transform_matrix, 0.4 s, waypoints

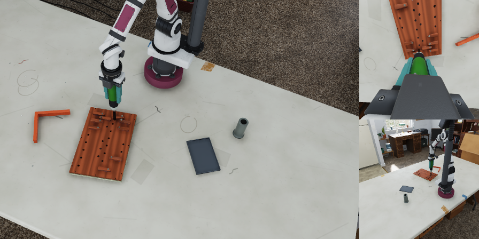R 326 -71 163, 0 0 -100, 1 -100 0, 34. Camera 1062 356 1255, -56 -13 -82, -37 92 11
matrix: 1.000 0.007 0.005 0.326 0.007 -1.000 -0.001 -0.071 0.005 0.001 -1.000 0.163; gripper: 0.034

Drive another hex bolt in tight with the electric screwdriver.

matrix: 1.000 0.007 0.005 0.324 0.007 -1.000 -0.001 -0.073 0.005 0.002 -1.000 0.164; gripper: 0.000
